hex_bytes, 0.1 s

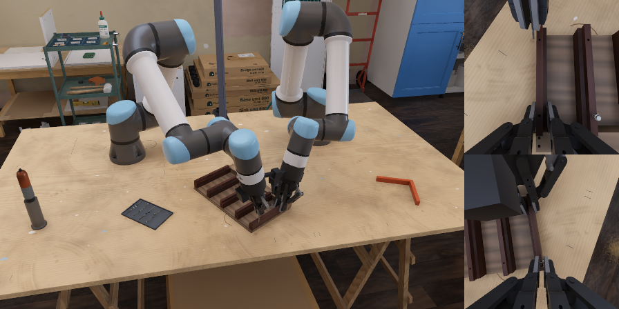R 92 761 906, 21 96 19, 53 6 -85, 6. L 173 812 992, -25 94 -22, -66 0 75, 15. Camera 1615, 1 53 85, 100 -1 0

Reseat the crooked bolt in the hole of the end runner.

8087FF7E6800800800FEC800800800800800800FFF
